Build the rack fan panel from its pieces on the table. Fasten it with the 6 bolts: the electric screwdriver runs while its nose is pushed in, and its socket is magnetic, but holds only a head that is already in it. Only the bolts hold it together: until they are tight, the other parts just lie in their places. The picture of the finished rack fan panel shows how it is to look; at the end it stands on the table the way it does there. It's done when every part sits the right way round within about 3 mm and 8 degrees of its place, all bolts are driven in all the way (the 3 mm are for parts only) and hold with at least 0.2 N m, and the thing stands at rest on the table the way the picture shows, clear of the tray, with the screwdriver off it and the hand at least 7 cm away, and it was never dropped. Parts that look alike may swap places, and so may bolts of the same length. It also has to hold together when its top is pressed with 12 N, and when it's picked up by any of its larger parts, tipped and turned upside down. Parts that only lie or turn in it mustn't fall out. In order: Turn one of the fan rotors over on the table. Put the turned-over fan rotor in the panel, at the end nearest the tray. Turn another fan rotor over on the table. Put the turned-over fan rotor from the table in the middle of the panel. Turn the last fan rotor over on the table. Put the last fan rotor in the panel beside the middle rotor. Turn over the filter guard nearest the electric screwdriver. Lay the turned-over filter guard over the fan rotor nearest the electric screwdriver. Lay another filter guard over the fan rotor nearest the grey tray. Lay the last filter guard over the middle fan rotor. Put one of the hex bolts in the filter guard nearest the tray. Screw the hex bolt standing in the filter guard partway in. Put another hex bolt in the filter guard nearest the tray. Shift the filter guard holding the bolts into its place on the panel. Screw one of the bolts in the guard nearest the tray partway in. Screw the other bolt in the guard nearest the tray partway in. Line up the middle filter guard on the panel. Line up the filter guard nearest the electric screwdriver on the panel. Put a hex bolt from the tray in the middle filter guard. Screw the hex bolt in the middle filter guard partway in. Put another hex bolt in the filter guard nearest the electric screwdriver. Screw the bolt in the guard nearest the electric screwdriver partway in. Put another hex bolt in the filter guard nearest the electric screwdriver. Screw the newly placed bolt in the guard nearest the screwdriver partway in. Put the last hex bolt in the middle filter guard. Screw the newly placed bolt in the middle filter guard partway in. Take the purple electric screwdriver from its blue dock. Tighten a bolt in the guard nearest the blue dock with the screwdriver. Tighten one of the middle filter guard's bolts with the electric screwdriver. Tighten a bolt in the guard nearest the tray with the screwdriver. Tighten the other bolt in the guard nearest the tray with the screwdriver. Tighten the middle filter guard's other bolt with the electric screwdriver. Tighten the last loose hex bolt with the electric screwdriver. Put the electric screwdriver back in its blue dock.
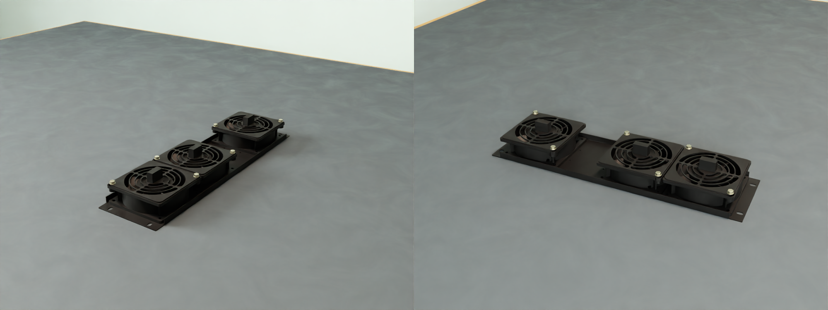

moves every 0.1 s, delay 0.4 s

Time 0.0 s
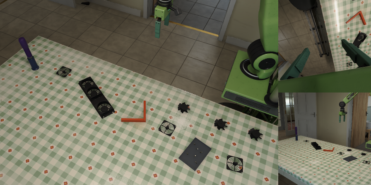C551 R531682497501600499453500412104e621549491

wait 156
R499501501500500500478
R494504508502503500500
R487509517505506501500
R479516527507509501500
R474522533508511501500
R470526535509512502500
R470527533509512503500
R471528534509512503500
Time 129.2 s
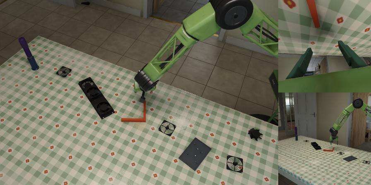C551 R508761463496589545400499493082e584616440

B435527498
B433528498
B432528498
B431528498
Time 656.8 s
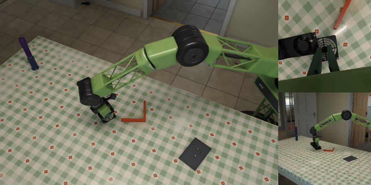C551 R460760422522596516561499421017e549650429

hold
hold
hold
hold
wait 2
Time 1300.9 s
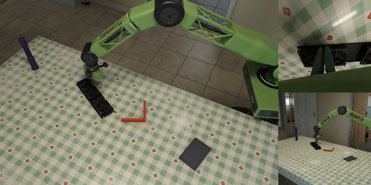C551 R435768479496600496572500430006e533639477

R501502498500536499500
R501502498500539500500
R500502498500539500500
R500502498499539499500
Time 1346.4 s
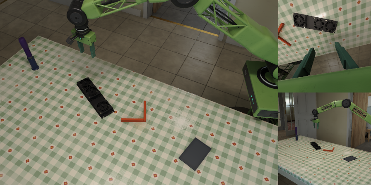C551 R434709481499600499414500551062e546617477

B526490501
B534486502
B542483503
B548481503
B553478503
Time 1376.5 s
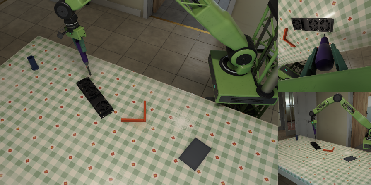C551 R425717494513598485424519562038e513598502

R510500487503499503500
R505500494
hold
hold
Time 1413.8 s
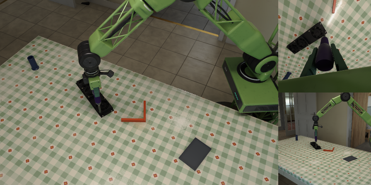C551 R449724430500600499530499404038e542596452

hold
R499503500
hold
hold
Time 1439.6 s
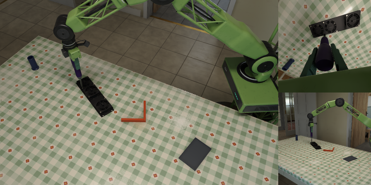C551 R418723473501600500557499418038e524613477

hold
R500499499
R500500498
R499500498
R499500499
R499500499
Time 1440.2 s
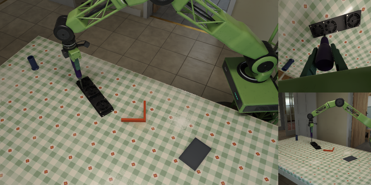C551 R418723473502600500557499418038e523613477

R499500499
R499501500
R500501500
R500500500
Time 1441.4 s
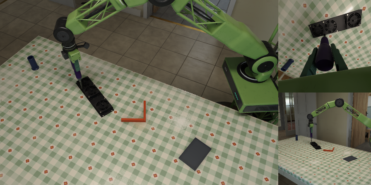C551 R418724473502600500557499418038e523614476

R499502499
hold
R499503500
hold
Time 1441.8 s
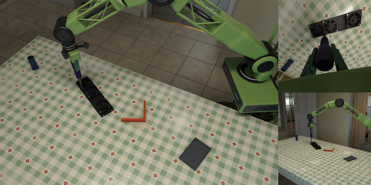C551 R418725473502600500557499418038e523614476

hold
R500503500
hold
hold
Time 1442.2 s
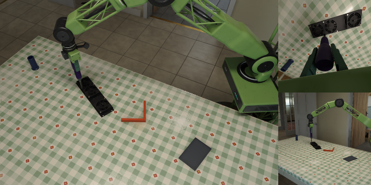C551 R418725473502600500557499418038e522615476

R500503500
hold
R499504500
hold
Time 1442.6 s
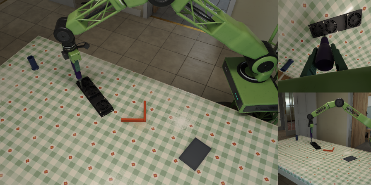C551 R418725473501600500557499418038e522614476

hold
hold
R500504499
hold
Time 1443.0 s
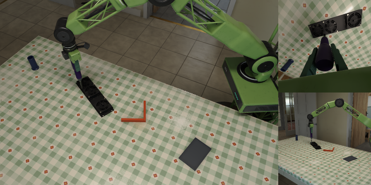C551 R418725473501600500557499418038e522615476

hold
R499503500
hold
hold
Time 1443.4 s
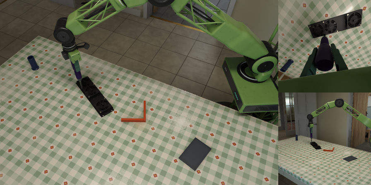C551 R418726473502600500557499418038e522615476

hold
hold
hold
hold
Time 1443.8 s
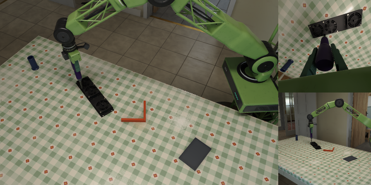C551 R418726473502600500557499418038e522615476

hold
hold
hold
R500501499
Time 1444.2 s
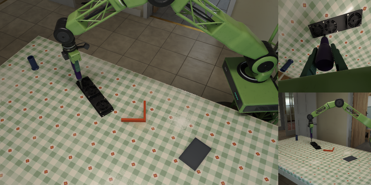C551 R418726473502600500557499418038e522615476

R502499499
R504499496501500502500
R506500492503500503500
R508501489506500504500
R509502488506500505500
R510502487506500505500
R510503486506500505500
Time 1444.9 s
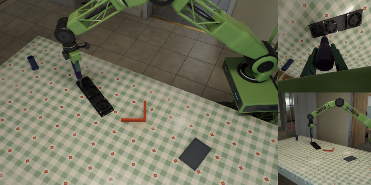C551 R419725472500600501557501418038e524613475

R511503485507500505500
R511503485507500505500
R511503485506500505500
R511504486506500505500
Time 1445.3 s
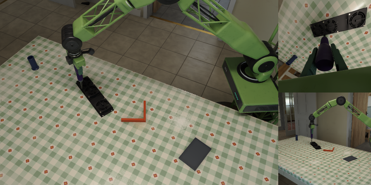C551 R421725468492599512557514419038e528607468

R510504488507500504500
R508503490506500503500
R506502494504501503500
R504501495503500503500
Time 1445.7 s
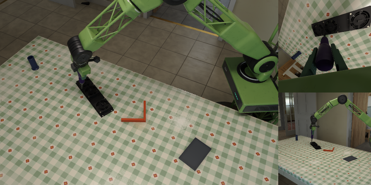C551 R425727462482595526554531422038e533603460

R504499496502500502500
R503496497
R501496498
hold
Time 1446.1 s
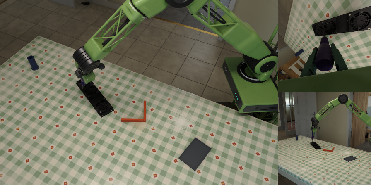C551 R429728457475590536551544426038e535602454

R500499500501500500500
hold
hold
hold
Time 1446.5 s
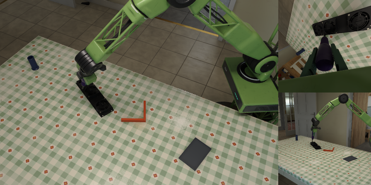C551 R431728456473589537550546427038e536601452

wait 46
R501496498
R502489496500500499500
R500479497498501497500
R493469502494504494500
R485463507490504490500
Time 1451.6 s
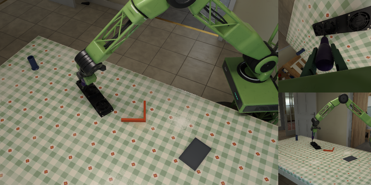C551 R430728456474589538551546427038e536602452

R479461510485502487500
R479463511482500488500
R482469510482498490500
R486476506485497493500
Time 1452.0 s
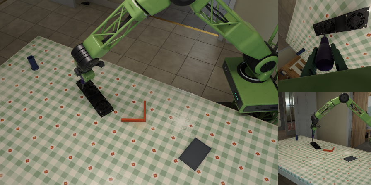C551 R430720455479591535551541424038e537600454

R490485503489498495500
R495492502493499497500
R498496501497499499500
hold
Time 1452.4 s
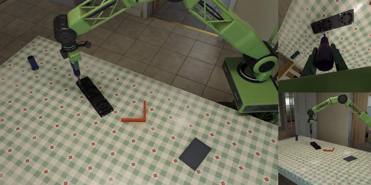C551 R421705459496599512555512417038e532603465

hold
hold
hold
B501499500
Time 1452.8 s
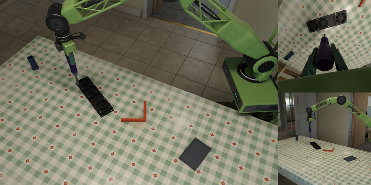C551 R419701460501600500557500418038e530606470

B507496499
B516491499
B525485498
B534480497
R500499501499500500500 B542476496
R499500500 B548473495
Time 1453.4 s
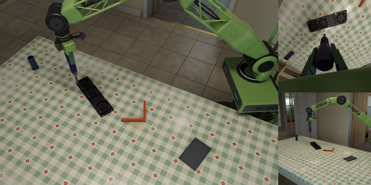C551 R418701461500600500557500418038e529606470

B552470495
B556468495
B559467495
B560466495
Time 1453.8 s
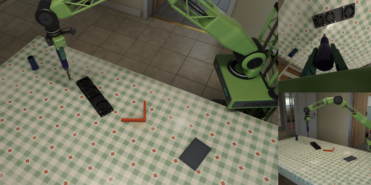C551 R403701471500600500557500418038e515606479

B558467495
B556470495
B552472495
B547474495
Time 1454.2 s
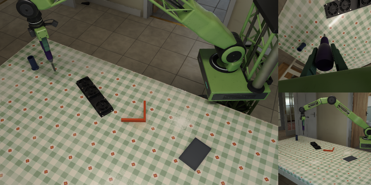C551 R379701487500600499555499417038e490606494

B540479496
B532483497
B524487498
B515493499
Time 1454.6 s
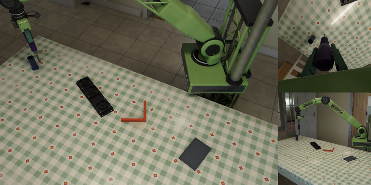C551 R354701504500600499554499416038e465606509

hold
hold
hold
hold
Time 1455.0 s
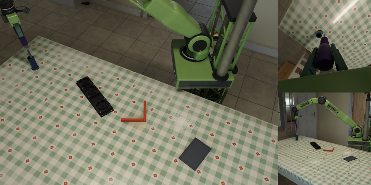C551 R340701514500600499553499415038e451606518

hold
hold
hold
hold
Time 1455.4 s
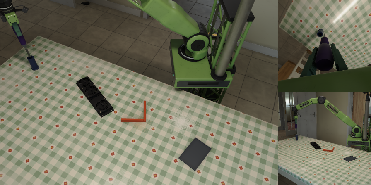C551 R338701515500600499553499415038e449606519

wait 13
R498500503
R495502508
R492506513
R492509515
R493513513
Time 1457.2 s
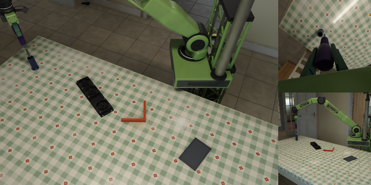C551 R338701515500600499553499415038e449606519

R496518508
R498520503
R499520501
R500520500
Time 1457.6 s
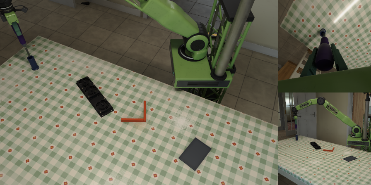C551 R335704520500600499553499415038e447609522

R501521500
R501521500
R500521500
R500520500
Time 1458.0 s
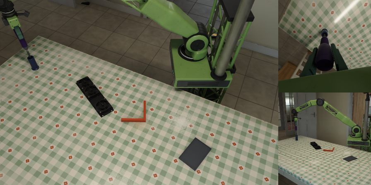C551 R334712522500600499553499415038e444613523

R500515499
R500508499
hold
hold
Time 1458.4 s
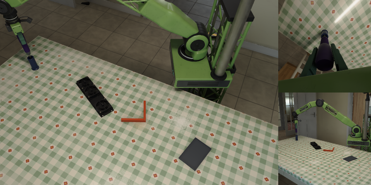C551 R334721522500600499553499415038e441616523

hold
hold
hold
R500500501
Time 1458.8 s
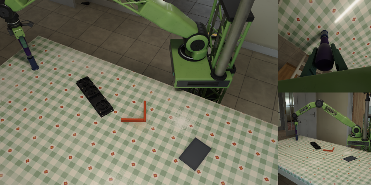C551 R334727522500600499553499415038e440618523

R500502501
R501504501
R501504500
R501503500
R500503500
R500503500
R500503500
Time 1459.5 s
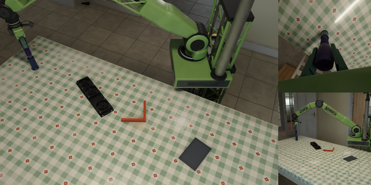C551 R334728522500600499553499415038e440618523

R501503500
R500499500500500500500
hold
hold
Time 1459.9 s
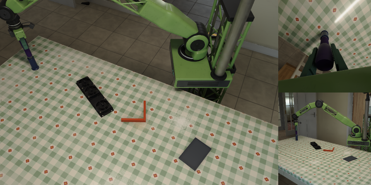C551 R334730522500600499553499415038e439619523

hold
hold
hold
hold
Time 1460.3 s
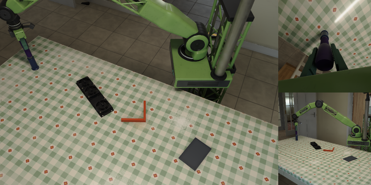C551 R334730522500600499553499415038e439619523

R501500500500500500522
hold
hold
hold
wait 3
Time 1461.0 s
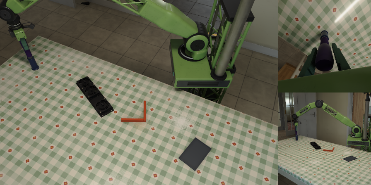C551 R334730522500600499553499415051e440619523

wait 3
R500497500
R500489500
R500478500
R500466500
R500461500
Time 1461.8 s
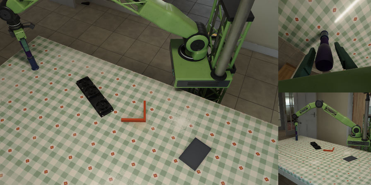C551 R334730522500600499553499415060e439619523

R500463501
R500470501
R499479501
R499487500
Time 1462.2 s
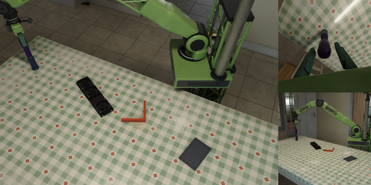C551 R334719522500600499553499415060e442615523

hold
R500498500
hold
hold
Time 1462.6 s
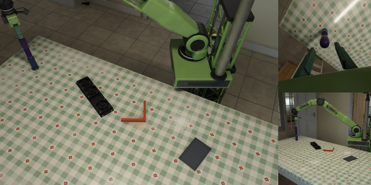C551 R334708522500600499553499415060e445611523

hold
hold
hold
hold
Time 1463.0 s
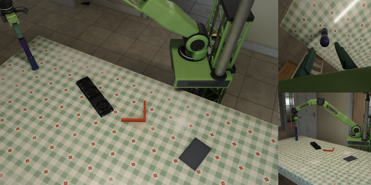C551 R334707522500600499553499415060e445611523

hold
hold
hold
hold
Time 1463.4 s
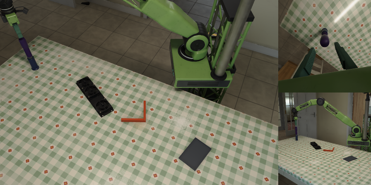C551 R334707522500600499553499415060e445611523

done
